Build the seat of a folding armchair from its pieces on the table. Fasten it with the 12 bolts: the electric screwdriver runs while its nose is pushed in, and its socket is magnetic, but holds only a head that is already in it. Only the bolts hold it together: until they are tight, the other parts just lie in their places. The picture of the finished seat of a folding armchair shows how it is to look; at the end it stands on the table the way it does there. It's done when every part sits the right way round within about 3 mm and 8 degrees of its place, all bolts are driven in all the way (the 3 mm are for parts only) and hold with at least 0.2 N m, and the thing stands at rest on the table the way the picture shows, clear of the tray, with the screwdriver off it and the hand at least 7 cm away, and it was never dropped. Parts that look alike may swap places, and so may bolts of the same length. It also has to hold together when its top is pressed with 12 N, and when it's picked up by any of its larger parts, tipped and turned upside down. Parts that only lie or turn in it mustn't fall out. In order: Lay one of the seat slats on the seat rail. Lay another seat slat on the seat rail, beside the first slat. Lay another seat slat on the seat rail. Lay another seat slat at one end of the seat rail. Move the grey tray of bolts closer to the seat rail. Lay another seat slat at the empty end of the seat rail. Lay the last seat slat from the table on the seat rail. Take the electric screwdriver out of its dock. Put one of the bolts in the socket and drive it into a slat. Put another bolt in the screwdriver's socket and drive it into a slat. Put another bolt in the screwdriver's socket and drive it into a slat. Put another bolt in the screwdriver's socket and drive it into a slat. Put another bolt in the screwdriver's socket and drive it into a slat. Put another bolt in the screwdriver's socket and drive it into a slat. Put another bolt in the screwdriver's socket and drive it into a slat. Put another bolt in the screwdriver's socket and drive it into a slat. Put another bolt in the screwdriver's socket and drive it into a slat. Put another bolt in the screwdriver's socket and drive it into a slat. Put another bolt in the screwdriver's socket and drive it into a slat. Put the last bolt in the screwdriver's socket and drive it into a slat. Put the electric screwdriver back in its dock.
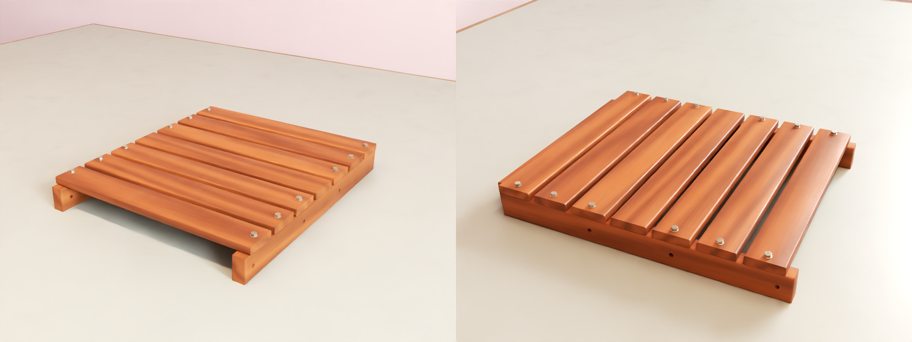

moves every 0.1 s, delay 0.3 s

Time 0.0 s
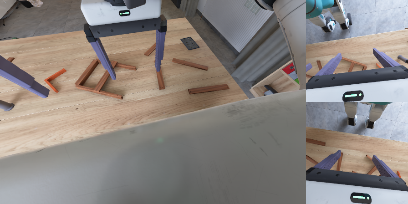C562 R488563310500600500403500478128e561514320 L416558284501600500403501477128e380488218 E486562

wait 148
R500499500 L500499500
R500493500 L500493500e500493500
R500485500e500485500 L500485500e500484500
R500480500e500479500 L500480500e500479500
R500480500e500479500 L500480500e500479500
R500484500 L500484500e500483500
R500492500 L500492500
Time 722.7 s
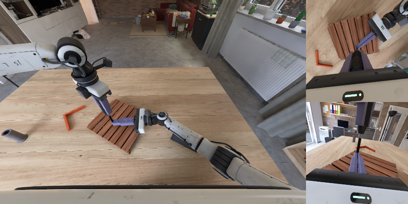C550 R448627322401512499499500600001e565603269 L449600322499600500584501446029e385527282 E500550

L500502499499538500500
L500501499499520500500
L500501499500502500500
L500501500500494500500
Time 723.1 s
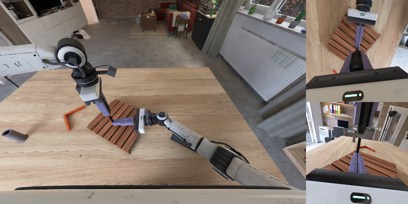C550 R448627322401512499499500600001e565603269 L449600321499600500524500403029e385528282 E500550

L500501500500493500500
L500501500500493500500
L500501500500492500500
L500501500500492500500
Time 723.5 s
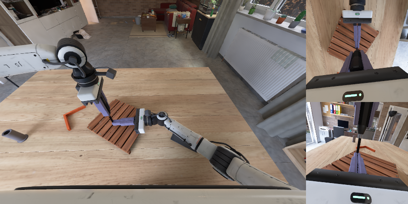C550 R448627322401512499499500600001e565603269 L449600321499600500517500401029e385528282 E500550

L500501500500493500500
hold
L500501499500498500500
hold
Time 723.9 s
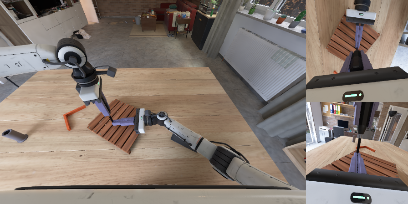C550 R448627322401512499499500600001e565603269 L449601321499600500528500404029e385528282 E500550

hold
hold
hold
hold
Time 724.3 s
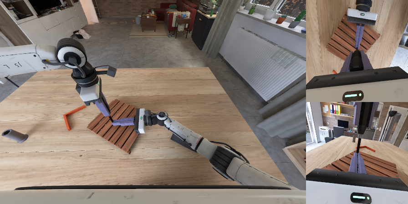C550 R448627322401512499499500600001e565603269 L449601321499600500530500405029e385528282 E500550

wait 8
R500499500500500500514
R500499500500500500508
hold
hold
hold
L501499500
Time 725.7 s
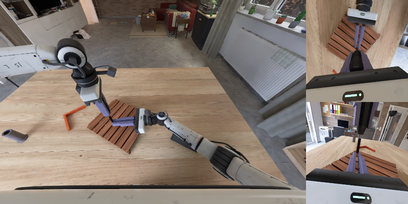C550 R448627322401512499499500600009e565603269 L449601321499600500531500405029e385528282 E500550

hold
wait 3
R502501500
R508500500
R515497501
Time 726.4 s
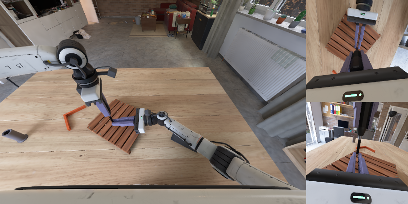C550 R448626322401512498498500600010e565603269 L449601321499600500531500405029e385528282 E500550

R523491500
R528483497 L500499498
R530472493499499500500 L500499491
R531468487496498498500 L500500481e494497492
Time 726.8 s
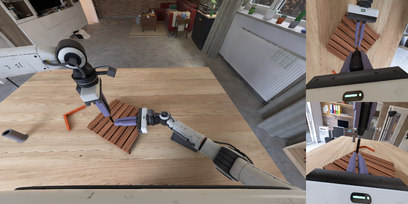C550 R452625322401512499499500600008e568603268 L449601321500600500531500405029e385528282 E500550

R534476478488496491500 L500501469
R537487471479494485500 L499502461
R540497467472493479500 L499506461
R542506466468495474500 L498511468
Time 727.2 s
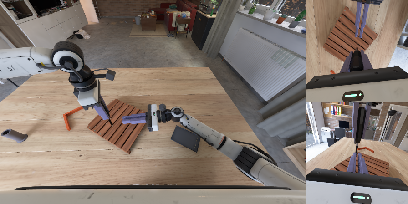C550 R466613318401516496497506600008e585599267 L449601315499600500531501405029e384527280 E500550

R543510471469500470500 L499515482
R544512477472506468500 L500514494
R545513482475511466500 L500507499
R545512486478516465500 L500501500
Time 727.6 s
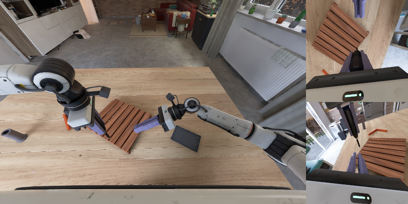C550 R484613303412542478501548588008e603584273 L448604300499600501531501405029e378529274 E500550

R545510491482521466500
R546508495486525467500
R546505497489528468500
R545503498493531470500
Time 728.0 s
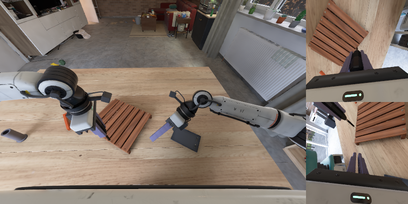C550 R504618295436572473547565560008e612568278 L448608299499600500531500405029e378531274 E500550

R544501499496533472500
R543499501498535475500
R543499503501537477500
R543504503504536479500
